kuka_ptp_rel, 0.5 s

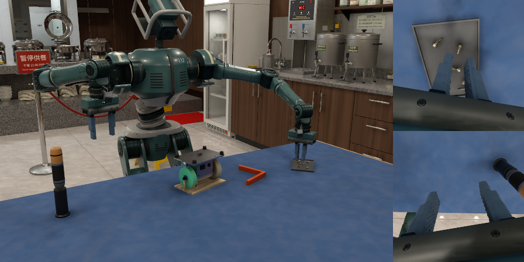R joints 91 71 -81 97 -88 100 13, 443 -398 266, 0 0 -100, 25 -97 -1, 58. L joints 72 62 -93 73 -92 69 -54, 484 456 46, -1 -1 -100, -91 -42 1, 18. Torso joints 398. Base. Camera 1632 -723 590, -84 48 -26, 50 87 -1

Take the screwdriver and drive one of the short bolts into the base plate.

R: PTP_REL {A1 -0.55, A2 7.29, A3 1.88, A4 -10.47, A5 -2.34, A6 1.51, A7 -7.86}
L: PTP_REL {A1 -0.08, A2 -0.07, A3 0.00, A4 -0.18, A5 0.05, A6 -0.07, A7 -0.12}
